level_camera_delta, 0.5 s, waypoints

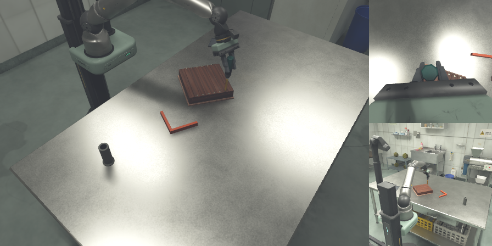R 206 740 978, 29 87 -39, -81 1 -59, 28. Base. Camera 933, 0 75 66, 100 0 0

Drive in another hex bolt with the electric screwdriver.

R505506499499500501472 B500500500
